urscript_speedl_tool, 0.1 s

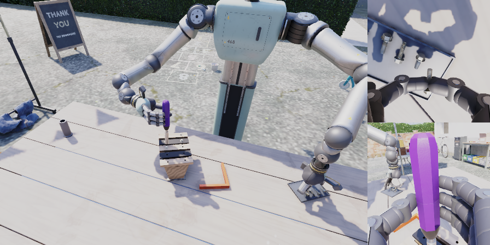R -61 514 703, 78 0 -63, -63 -1 -78, 21, tips 0 -21 145, 23 18 146, 0 17 146, -23 18 146. L 535 767 545, 7 100 5, -82 8 -56, 0, tips 0 9 129, 23 -87 141, 0 -8 131, -23 -78 145. Base. Camera 807, 2 61 79, 100 -3 0

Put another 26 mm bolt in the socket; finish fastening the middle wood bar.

speedl(in_tool([0.007, -0.003, 0.012, 0.00, 0.00, 0.00]), a=5) # right
rq_move(243) # right
set_thumb([0.000, 0.000, 0.000]) # right
set_index([0.000, 0.000, 0.000]) # right
set_middle([0.000, 0.000, 0.000]) # right
set_ring([0.000, 0.000, 0.000]) # right
speedl(in_tool([-0.008, 0.004, -0.006, -0.06, 0.01, -0.04]), a=5) # left
rq_move(255) # left
set_thumb([0.000, 0.000, 0.000]) # left
set_index([0.000, 0.000, 0.000]) # left
set_middle([0.000, 0.000, 0.000]) # left
set_ring([0.000, 0.000, 0.000]) # left
set_base([0.000, 0.000, 0.00])
